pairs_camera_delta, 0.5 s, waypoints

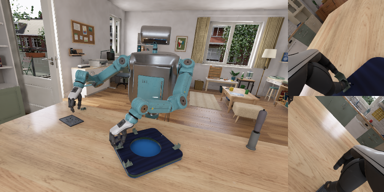R -427 82 885, -6 95 30, -23 28 -93, 21, tips 15 21 124, 15 72 125, 6 43 74. L -128 238 688, -6 95 30, 87 -10 48, 9, tips 15 -30 124, 16 -63 125, 6 -45 63. Base. Camera 497, 7 -95 -30

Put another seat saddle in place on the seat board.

R: thumb thumb_x=+0 thumb_y=+0 thumb_z=+0 index index_x=+0 index_y=-1 index_z=+0 middle middle_x=+0 middle_y=+0 middle_z=+0 | L: position x=-4 y=+5 z=+10 rotation rx=+0.1 ry=+0.0 rz=+0.0 grip=-9 thumb thumb_x=+1 thumb_y=-7 thumb_z=-2 index index_x=+1 index_y=+6 index_z=-2 middle middle_x=+0 middle_y=+0 middle_z=+0 | base forward=+0 left=+0 turn_left=+0.0
